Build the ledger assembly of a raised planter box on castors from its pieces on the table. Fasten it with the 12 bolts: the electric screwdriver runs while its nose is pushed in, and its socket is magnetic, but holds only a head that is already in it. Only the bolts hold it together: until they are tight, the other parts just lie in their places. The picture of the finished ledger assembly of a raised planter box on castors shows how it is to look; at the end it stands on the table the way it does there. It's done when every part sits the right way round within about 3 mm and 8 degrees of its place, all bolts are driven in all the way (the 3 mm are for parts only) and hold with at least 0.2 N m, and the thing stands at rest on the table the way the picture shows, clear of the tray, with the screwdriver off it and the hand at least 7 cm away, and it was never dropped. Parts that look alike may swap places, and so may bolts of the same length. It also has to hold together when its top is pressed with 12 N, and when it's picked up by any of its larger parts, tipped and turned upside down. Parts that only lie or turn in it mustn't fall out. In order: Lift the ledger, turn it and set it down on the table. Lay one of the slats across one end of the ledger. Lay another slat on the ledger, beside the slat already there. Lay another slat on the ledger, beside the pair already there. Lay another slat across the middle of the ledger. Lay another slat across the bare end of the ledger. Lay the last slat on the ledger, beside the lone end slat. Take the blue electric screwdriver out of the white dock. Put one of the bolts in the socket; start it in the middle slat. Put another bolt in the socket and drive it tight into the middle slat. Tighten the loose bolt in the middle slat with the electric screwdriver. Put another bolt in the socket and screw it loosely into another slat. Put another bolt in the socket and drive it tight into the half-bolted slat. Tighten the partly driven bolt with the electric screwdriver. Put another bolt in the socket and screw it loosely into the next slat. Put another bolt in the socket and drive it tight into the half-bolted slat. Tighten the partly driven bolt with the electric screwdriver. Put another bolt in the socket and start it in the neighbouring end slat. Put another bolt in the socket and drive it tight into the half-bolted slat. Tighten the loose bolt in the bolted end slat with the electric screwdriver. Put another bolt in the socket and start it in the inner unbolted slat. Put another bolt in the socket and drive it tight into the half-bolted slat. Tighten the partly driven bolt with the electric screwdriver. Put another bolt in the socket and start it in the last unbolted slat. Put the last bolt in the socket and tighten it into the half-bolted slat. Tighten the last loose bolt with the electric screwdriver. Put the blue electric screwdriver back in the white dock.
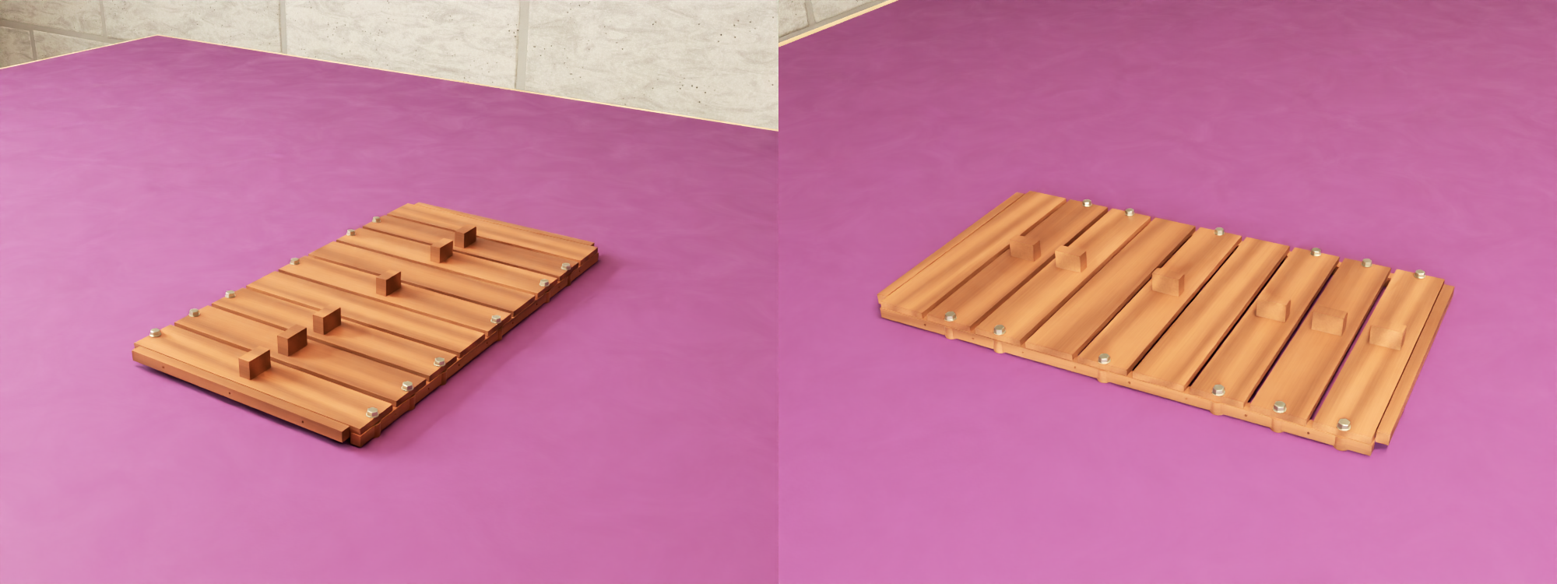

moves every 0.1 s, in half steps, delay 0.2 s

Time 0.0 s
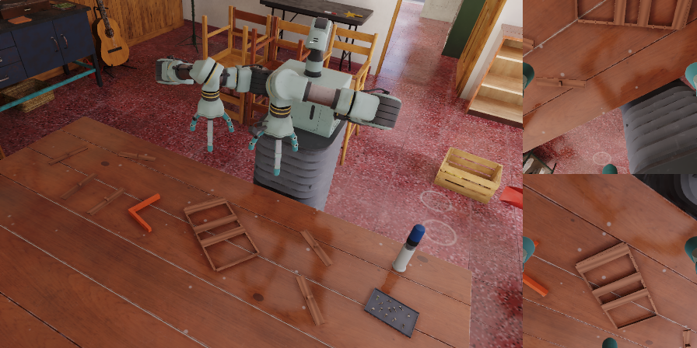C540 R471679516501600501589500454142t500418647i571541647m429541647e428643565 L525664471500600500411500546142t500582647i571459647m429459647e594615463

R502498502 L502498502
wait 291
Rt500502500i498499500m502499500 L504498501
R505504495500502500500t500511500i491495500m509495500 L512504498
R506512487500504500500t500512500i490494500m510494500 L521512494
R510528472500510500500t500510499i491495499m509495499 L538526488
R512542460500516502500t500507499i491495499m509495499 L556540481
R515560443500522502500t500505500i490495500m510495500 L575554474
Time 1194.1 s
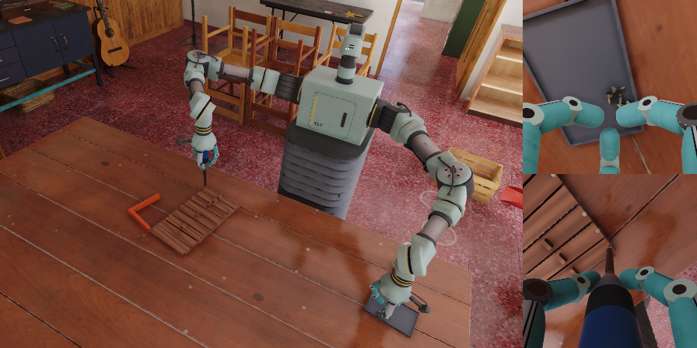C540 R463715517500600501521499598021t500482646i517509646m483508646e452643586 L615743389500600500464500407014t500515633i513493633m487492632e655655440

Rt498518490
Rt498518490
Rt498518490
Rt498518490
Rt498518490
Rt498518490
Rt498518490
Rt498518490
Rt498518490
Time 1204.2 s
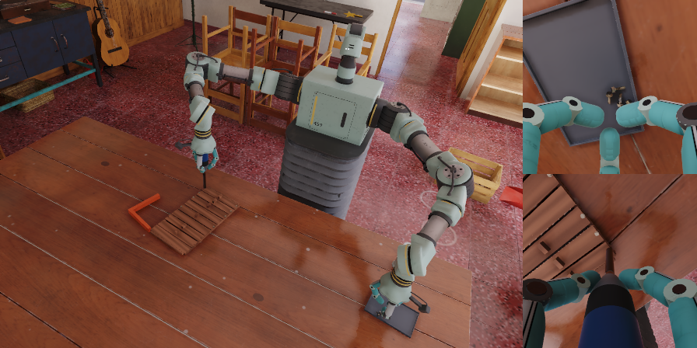C540 R463718517500600501521499598021t500482646i517509646m484508646e452645586 L615743389500600500464500407014t500515633i513493633m487492632e655655440

Rt498518490m529487480
Rt498518490 L500498502
Rt498518490m529486479
Rt498518490
Rt498518490
Rt498518490m529486480
Rt498518490
Rt498518490
Rt498518490
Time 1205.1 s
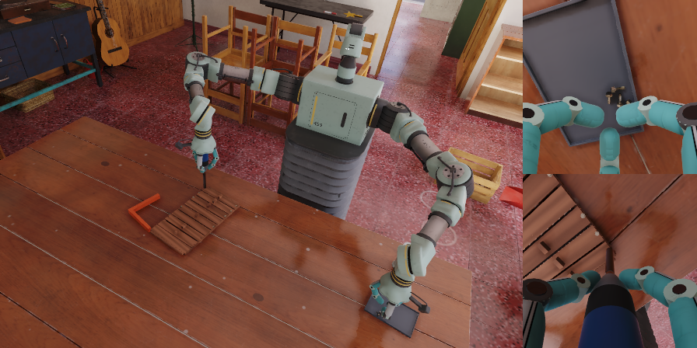C540 R463718517500600501521499598021t500482646i517509646m484508646e452645586 L615743389500600500464500407014t500515633i513493633m487492632e655655440

Rt498518490
Rt498518490
Rt498518490m529486479
Rt498518490
Rt498518490
Rt498518490m529486480
Rt498518490
Rt498518490
Rt498518490
Rt498518490
Rt498518490
Rt498518490
Rt498518490
Rt498518490
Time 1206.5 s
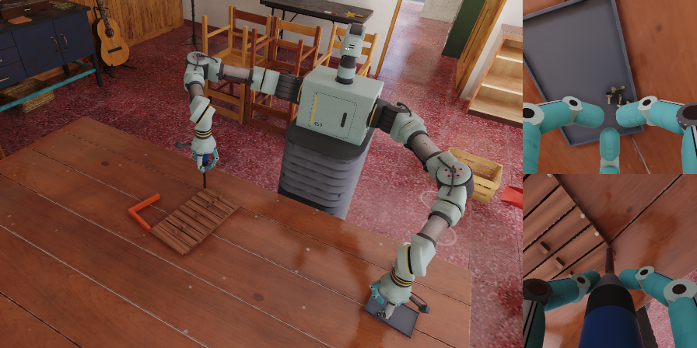C540 R463718517500600501521499598021t500482646i517509646m484508646e452645586 L615743389500600500464500407014t500515633i513493633m487492632e655655440

Rt498518490
Rt498518490
Rt498518490
Rt498518490
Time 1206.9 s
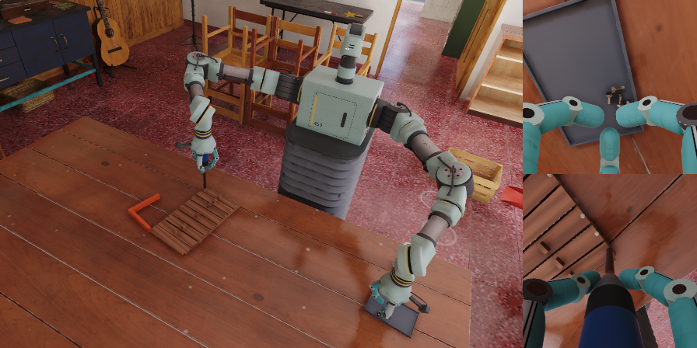C540 R463718517500600501521499598021t500482646i517509646m484508646e452645586 L615743389500600500464500407014t500515633i513493633m487492632e655655440

Rt498518490
Rt498518490
Rt498518490
Rt498518490
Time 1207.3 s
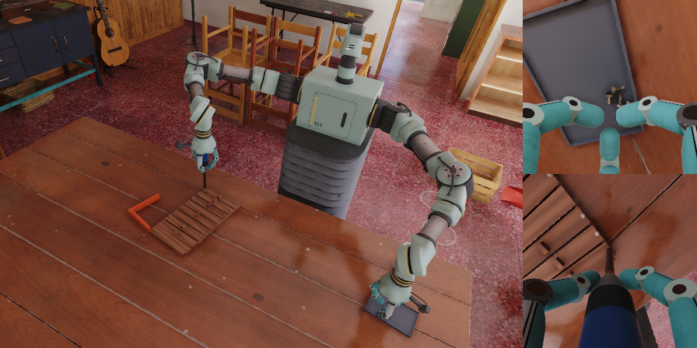C540 R463718517500600501521499598021t500482646i517509646m484508646e452645586 L615743389500600500464500407014t500515633i513493633m487492632e655655440

Rt498518490
Rt498518490
Rt498518490
Rt498518490
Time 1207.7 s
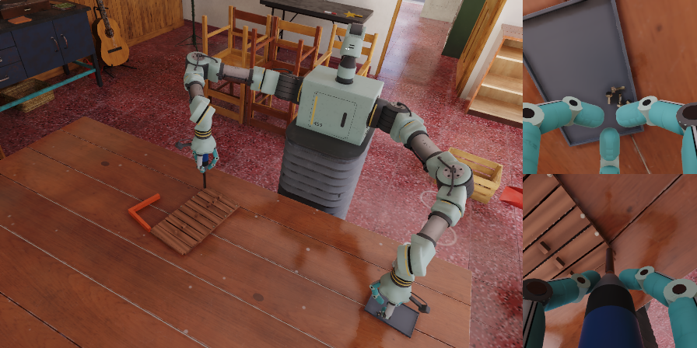C540 R463718517500600501521499598021t500482646i517509646m484508646e452645586 L615743389500600500464500407014t500515633i513493633m487492632e655655440

Rt498518490
Rt498518490
Rt498518490
Rt498518490
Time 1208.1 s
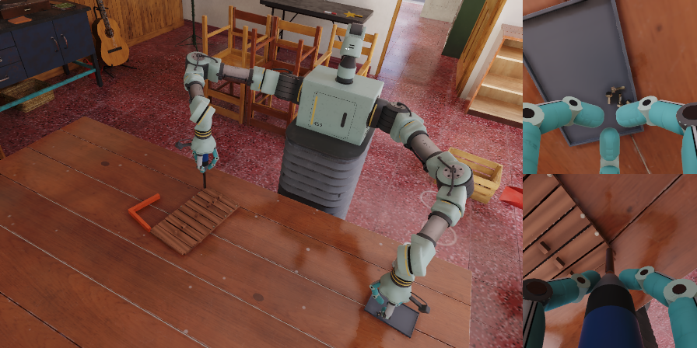C540 R463718517500600501521499598021t500482646i517509646m484508646e452645586 L615743389500600500464500407014t500515633i513493633m487492632e655655440

Rt498518490
Rt498518490
Rt498518490
Rt498518490
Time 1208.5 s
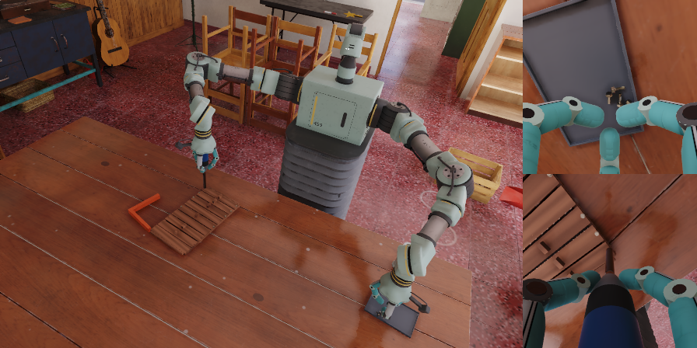C540 R463718517500600501521499598021t500482646i517509646m484508646e452645586 L615743389500600500464500407014t500515633i513493633m487492632e655655440

Rt498518490
Rt498518490
Rt498518490
Rt498518490
Rt498518490
Rt498518490
Rt498518490
Rt498518490
Rt498518490
Rt498518490i471487480
Rt498518490
Rt498518490
Rt498518490
Rt498518490
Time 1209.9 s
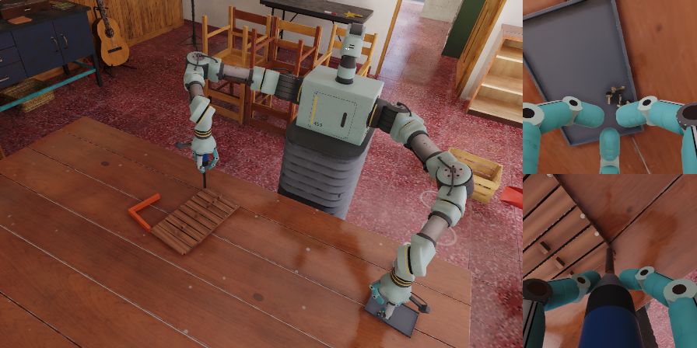C540 R463718517499600501521499598021t500482646i517509646m484508646e452645586 L615743389500600500464500407014t500515633i513493633m487492632e655655440

Rt498518490
Rt498518490
Rt498518490
Rt498518490
Rt498518490
Rt498518490
Rt498518490
Rt498518490
Rt498518490
Rt498518490
Rt498518490
Rt498518490
R500500502t498518490
R500502502t498518490
R500506502t498518490
R500508502t498518490m528486480
Rt498518490
